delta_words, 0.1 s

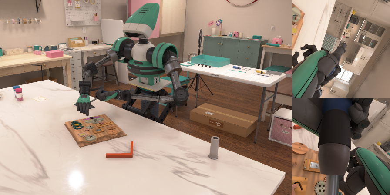R -333 615 1378, 6 94 -35, 14 -35 -93, 3, tips 18 34 106, 19 60 108, 7 44 74, -10 40 66, -21 39 59. L -277 440 1408, -70 -71 -12, 39 -52 76, 0, tips 66 -95 79, 22 -38 75, 5 -37 74, -11 -31 69, -28 -40 73. Base. Camera 713, 1 34 94, 100 -2 0

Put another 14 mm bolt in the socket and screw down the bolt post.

R right 0 close 1t500500500i500499500m500500500r500500500l500500500 L right 2 down 1 away 3 tipaway 3 cw 3 tipleft 2t499500500i500499495m500498493r500498494l500499498
